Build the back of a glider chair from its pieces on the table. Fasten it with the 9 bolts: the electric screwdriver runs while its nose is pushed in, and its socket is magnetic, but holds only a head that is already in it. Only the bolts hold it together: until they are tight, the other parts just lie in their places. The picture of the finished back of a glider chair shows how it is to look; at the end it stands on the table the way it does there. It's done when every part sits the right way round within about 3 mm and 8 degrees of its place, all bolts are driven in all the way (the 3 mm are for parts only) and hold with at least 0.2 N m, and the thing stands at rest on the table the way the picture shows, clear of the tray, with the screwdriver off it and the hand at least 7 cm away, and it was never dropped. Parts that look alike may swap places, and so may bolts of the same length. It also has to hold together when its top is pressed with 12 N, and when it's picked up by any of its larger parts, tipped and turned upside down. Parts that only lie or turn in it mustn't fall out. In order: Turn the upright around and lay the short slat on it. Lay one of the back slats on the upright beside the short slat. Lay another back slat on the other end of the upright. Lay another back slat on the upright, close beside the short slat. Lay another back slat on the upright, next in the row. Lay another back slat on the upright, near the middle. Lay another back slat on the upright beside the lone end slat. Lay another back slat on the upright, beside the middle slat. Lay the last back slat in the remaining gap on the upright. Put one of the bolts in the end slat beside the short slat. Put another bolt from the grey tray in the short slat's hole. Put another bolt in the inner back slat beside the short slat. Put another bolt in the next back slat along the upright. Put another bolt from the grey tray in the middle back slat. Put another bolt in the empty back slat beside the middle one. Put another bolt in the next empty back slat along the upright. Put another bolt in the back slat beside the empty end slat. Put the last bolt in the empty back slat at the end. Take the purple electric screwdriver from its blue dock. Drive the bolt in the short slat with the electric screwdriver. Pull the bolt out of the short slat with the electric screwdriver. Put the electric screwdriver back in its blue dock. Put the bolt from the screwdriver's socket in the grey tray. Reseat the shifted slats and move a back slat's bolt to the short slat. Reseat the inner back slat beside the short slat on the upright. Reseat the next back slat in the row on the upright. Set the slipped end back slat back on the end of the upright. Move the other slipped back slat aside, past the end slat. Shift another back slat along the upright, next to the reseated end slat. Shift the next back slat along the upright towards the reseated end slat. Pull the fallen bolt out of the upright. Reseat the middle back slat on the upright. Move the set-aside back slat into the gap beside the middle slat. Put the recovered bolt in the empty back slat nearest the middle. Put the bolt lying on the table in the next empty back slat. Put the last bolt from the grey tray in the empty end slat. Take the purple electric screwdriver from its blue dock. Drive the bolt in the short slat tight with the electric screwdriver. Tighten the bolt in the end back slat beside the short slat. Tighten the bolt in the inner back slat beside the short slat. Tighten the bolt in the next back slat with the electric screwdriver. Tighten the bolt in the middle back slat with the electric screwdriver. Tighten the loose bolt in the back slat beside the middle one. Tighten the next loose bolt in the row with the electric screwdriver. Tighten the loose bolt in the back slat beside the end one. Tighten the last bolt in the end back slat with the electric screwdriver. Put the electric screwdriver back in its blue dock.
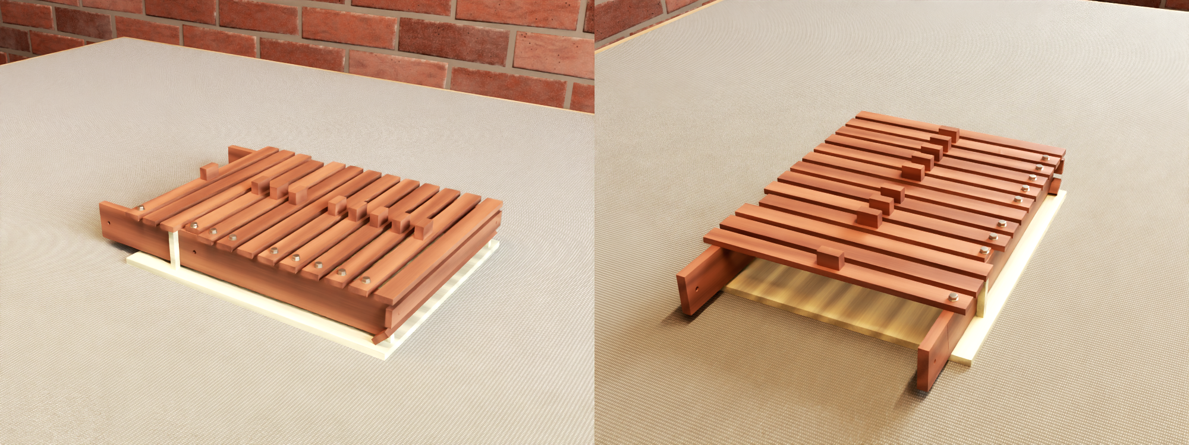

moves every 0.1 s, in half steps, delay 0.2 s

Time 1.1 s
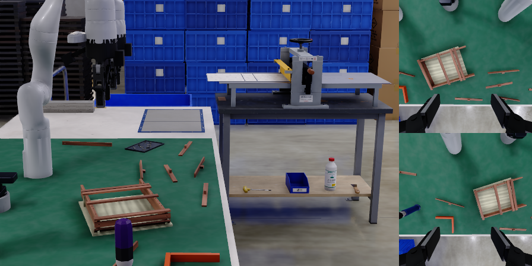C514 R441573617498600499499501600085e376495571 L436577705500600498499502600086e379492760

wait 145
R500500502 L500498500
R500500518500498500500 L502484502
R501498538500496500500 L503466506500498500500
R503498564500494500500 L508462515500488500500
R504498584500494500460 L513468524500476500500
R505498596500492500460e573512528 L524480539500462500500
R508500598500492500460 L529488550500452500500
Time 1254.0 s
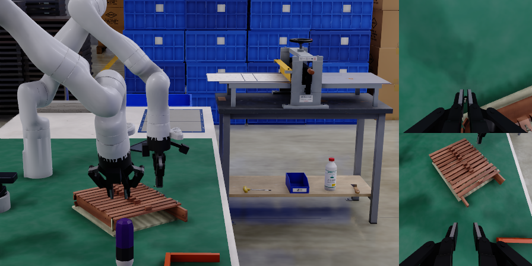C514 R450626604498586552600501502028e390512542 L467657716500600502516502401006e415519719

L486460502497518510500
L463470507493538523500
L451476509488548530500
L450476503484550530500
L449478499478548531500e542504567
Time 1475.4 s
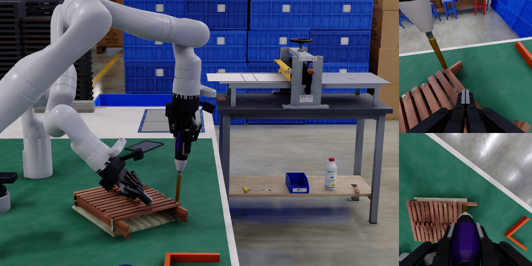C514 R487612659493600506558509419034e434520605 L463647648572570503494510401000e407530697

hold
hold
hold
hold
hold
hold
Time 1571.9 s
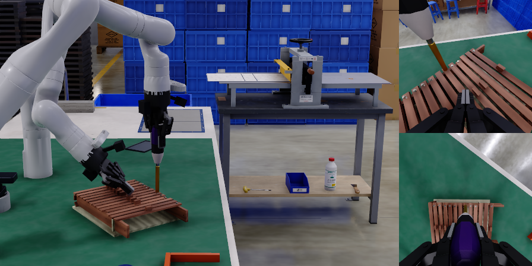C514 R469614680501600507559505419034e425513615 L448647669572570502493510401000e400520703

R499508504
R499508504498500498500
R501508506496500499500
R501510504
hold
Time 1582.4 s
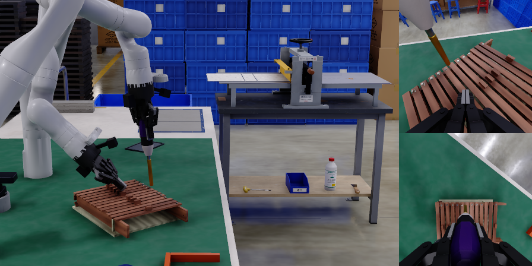C514 R460610687511599504558497419034e416508620 L441647678572570502494510401000e397518704

hold
hold
hold
hold
hold
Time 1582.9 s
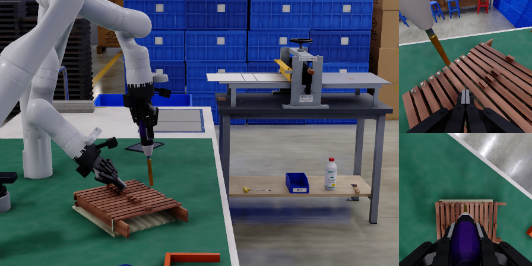C514 R460610687511599504558497419034e416508620 L441647678572570502494510401000e397518704

hold
hold
hold
hold
hold
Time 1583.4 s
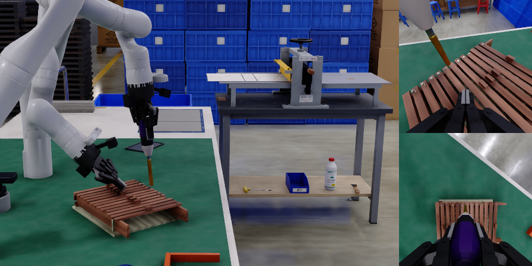C514 R460610687511599504558497419034e416508620 L441647678572570502494510401000e397518704

hold
hold
hold
hold
hold
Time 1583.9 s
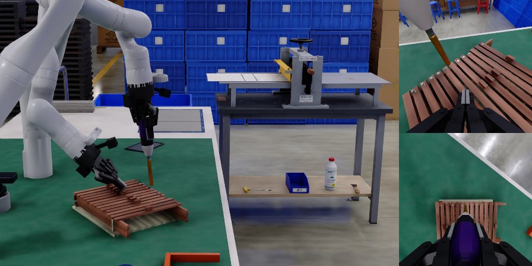C514 R460610687511599504558497419034e416508620 L441647678572570502494510401000e397518704

hold
hold
hold
hold
hold
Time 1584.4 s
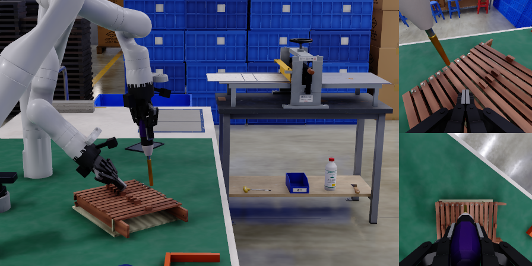C514 R460610687511599504558497419034e416508620 L441647678572570502494510401000e397518704

hold
hold
hold
hold
hold
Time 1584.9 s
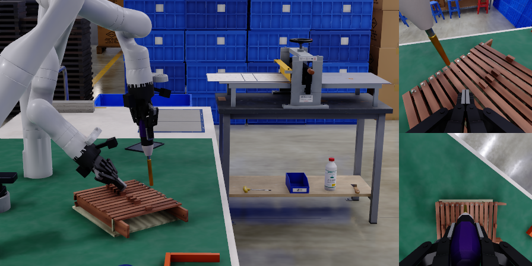C514 R460610687511599504558497419034e416508620 L441647678572570502494510401000e397518704

hold
hold
hold
hold
hold
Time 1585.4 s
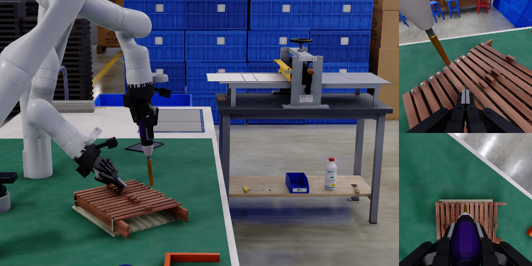C514 R460610687511599504558497419034e416508620 L441647678572570502494510401000e397518704

hold
hold
hold
hold
hold
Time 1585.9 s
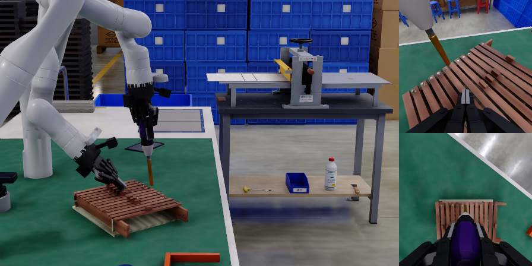C514 R460610687511599504558497419034e416508620 L441647678572570502494510401000e397518704

hold
hold
hold
hold
hold
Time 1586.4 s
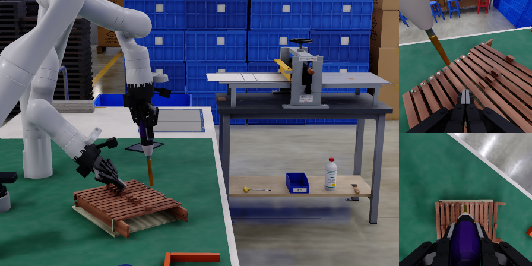C514 R460610687511599504558497419034e416508620 L441647678572570502494510401000e397518704

hold
hold
hold
hold
hold
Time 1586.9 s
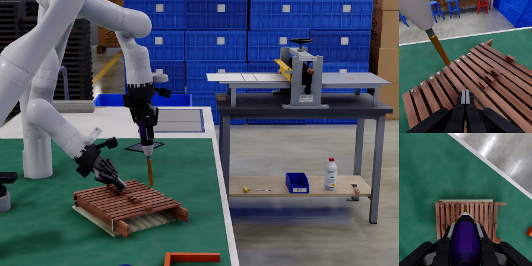C514 R460610687511599504558497419034e416508620 L441647678572570502494510401000e397518704

hold
hold
hold
hold
hold
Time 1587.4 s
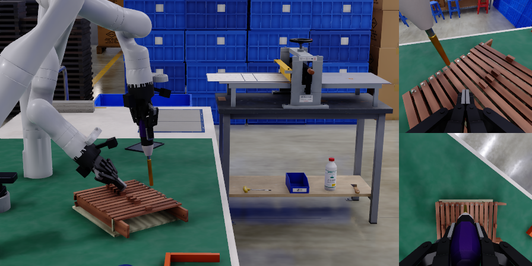C514 R460610687511599504558497419034e416508620 L441647678572570502494510401000e397518704

hold
hold
hold
hold
hold
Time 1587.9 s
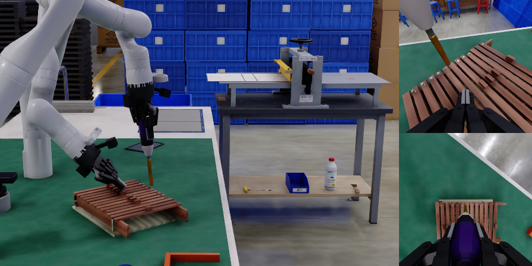C514 R460610687511599504558497419034e416508620 L441647678572570502494510401000e397518704

hold
hold
hold
hold
hold
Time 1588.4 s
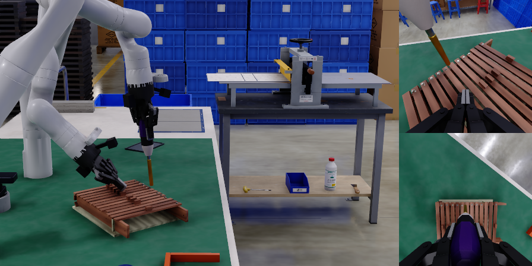C514 R460610687511599504558497419034e416508620 L441647678572570502494510401000e397518704

hold
hold
hold
hold
hold
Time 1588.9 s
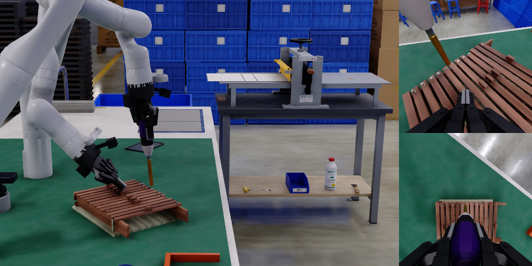C514 R460610687511599504558497419034e416508620 L441647678572570502494510401000e397518704

hold
hold
hold
hold
R499498504
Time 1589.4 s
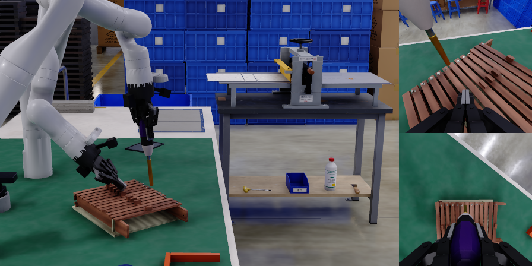C514 R460610687511599504558497419034e416508620 L441647678572570502494510401000e397518704

R493498509
R490500514
R491502511
R495502507
R498502502
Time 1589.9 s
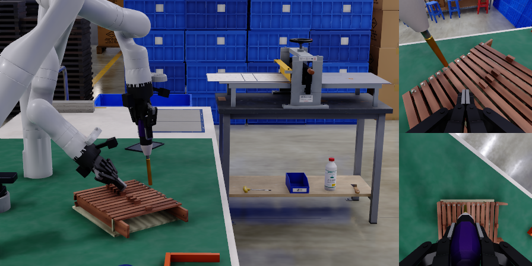C514 R459610689511599504559497419034e416508621 L441647678572570502494510401000e397518704

R498504502
hold
R498502500
R500502498
R500502498
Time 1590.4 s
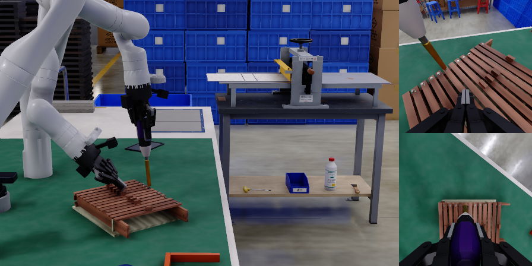C514 R458611690511599504558497419034e416509622 L441647678572570502494510401000e397518704

R502502500
R502502502
R504502501
hold
hold
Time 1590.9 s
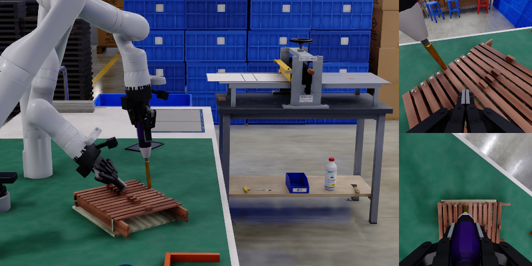C514 R458612690511599504558497419034e416509622 L441647678572570502494510401000e397518704

hold
R500502498
R500504498
hold
R500506500
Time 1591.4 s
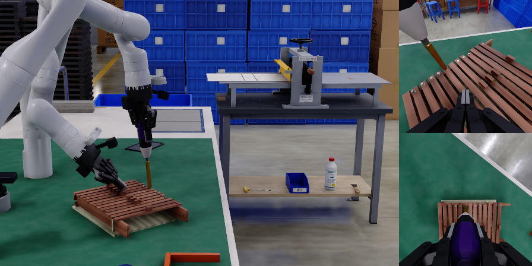C514 R459612690511599504559497419034e416509622 L441647678572570502494510401000e397518704

hold
hold
hold
hold
hold
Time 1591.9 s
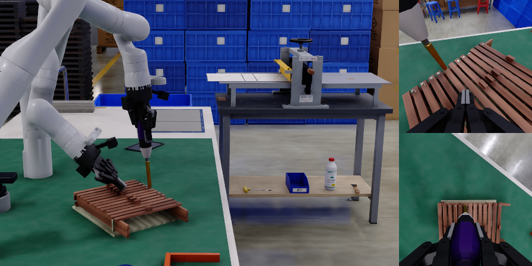C514 R459612690511599504558497419034e416509622 L441647678572570502494510401000e397518704

hold
hold
hold
hold
hold
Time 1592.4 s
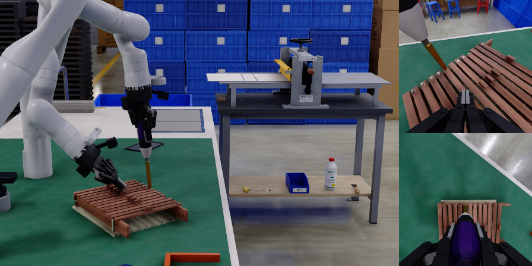C514 R459612690511599504558497419034e416509622 L441647678572570502494510401000e397518704

hold
hold
hold
hold
hold
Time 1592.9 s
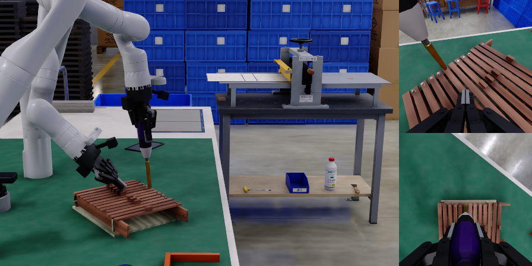C514 R459612690511599504558497419034e416509622 L441647678572570502494510401000e397518704

hold
hold
hold
hold
hold
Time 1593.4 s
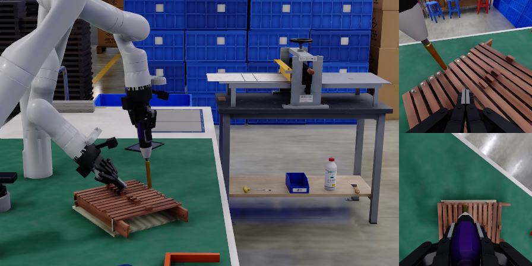C514 R459612690511599504558497419034e416509622 L441647678572570502494510401000e397518704

hold
hold
hold
hold
hold
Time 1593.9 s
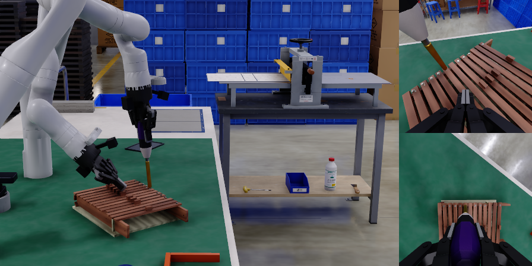C514 R459612690511599504558497419034e416509622 L441647678572570502494510401000e397518704

hold
hold
hold
hold
hold
